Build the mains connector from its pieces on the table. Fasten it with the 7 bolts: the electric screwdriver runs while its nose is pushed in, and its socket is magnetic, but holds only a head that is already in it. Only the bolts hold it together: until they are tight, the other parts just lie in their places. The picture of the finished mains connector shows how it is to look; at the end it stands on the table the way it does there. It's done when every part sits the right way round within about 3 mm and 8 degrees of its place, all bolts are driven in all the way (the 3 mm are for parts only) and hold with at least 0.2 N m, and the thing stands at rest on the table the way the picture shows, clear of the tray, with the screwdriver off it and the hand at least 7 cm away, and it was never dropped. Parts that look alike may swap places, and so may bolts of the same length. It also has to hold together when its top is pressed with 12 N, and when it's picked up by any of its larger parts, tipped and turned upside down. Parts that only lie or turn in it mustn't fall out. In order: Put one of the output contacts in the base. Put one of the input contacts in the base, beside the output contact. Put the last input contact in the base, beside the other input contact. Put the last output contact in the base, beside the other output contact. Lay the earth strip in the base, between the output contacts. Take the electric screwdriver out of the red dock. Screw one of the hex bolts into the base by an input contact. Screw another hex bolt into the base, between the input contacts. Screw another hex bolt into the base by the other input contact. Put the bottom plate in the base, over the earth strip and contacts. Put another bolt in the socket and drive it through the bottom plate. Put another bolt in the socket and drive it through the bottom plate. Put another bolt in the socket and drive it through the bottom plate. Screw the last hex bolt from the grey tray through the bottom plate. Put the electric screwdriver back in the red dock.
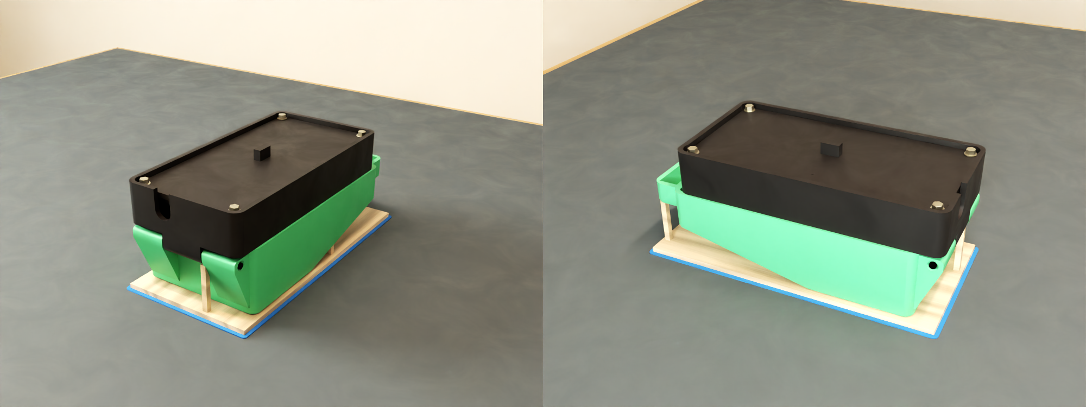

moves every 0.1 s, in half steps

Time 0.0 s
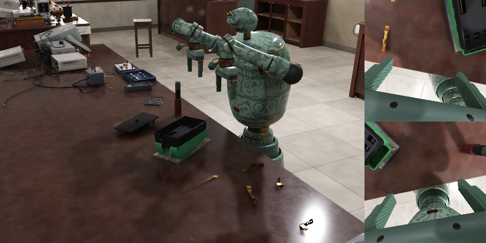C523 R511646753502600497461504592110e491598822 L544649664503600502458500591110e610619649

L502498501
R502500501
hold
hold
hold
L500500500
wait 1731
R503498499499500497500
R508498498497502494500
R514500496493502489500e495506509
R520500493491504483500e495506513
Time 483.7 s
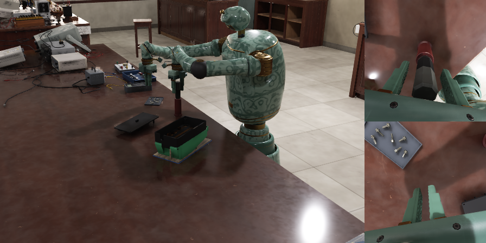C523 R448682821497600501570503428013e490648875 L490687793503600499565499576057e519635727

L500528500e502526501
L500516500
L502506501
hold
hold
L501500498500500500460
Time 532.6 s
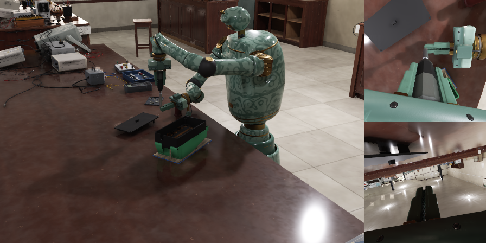C523 R471694742413520454546498411004e514690840 L469660741502600497598499520029e526627705

L505494503
L502498501
L502500501500496500500
L502502501500492500500
L503500502500474500500
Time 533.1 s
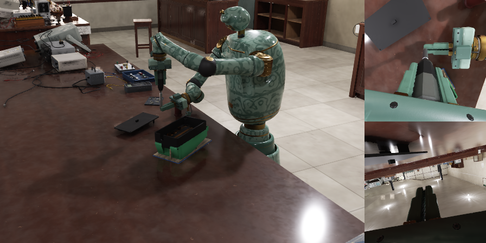C523 R471694742413519454546498411004e513690840 L469660741502600497597499523029e526626704

L503500502500452500500
L501500503500436500500
L499500502500430500500
L500500500500426500500
L501500498500426500500
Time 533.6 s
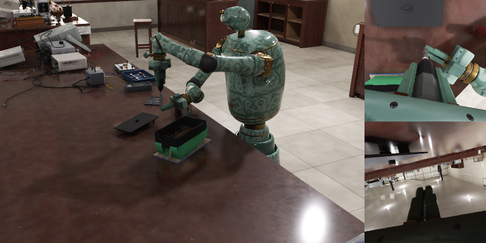C523 R471694742413519454546498411004e513690840 L469660742503600498574499568029e528621704

L504500498500430500500
L503502499498436499500
L502500501500452500500
L501498503500470500500
L503498502500486500500
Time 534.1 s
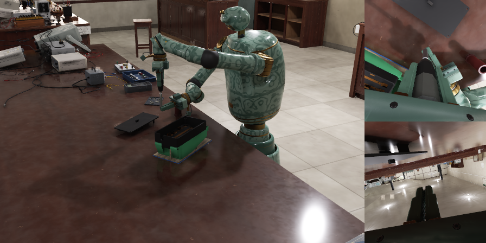C523 R471694742413519454546498411004e513690840 L469661742504600500524499597029e529616703

hold
L502498501
hold
hold
hold
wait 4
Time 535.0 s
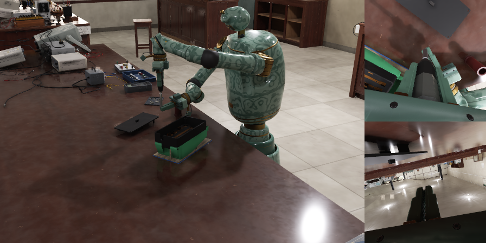C523 R471694742413519454546498411004e513690840 L469661742503600500523500597029e529616703

R502498501500500500514
R502498501500500500512
hold
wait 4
R503498502 L502494501
R509498505 L503490499
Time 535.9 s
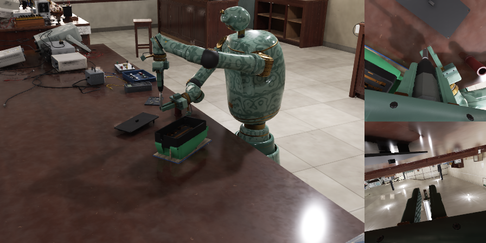C523 R471693742413519454546498411016e514690840 L469661742504600500523499597029e529616703

R517494514498500496500 L502482492
R525492526493502492500 L502472480
R521490540483506481500 L505472455
R511490550472512468500 L508478429e521502464
R498492556463518456500 L511486407
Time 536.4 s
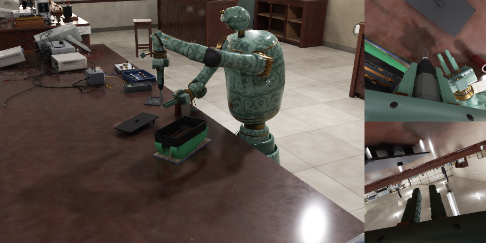C523 R475691750415526455541480411016e518695846 L470656732503600500523499597029e532614699

R485494563456524447500 L512492399498502499500
R479496564454528444500 L511494396
R479498564454530444500 L511494396
R479502564456534445500 L511494396499502502500
R481504565458538444500 L509492395
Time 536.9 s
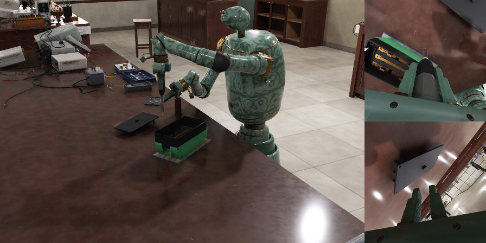C523 R470689766424551460496434425016e529702848 L473654704503600500524500597029e540617687

R481506565460542445500 L508492397
R481510565461544448500 L508494397
R480510567463548449500 L509496395
R481510565467550449495e522490434 L510496398500502500500
R481512565469554450500e498484451 L508504413
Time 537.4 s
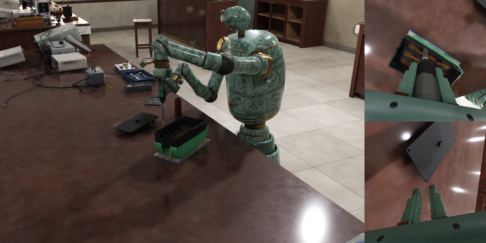C523 R464690783440572466437431465011e539704834 L475654675503600500525499597029e543618684

R482514564470556451500e477484475 L507516435
R481512565472558452500e465482489 L504526461497500501500
R481508565476560454500e462478490 L501528482
R480506567479562456500e463476484 L500520496
R481508565482564460500e467472472 L502508501
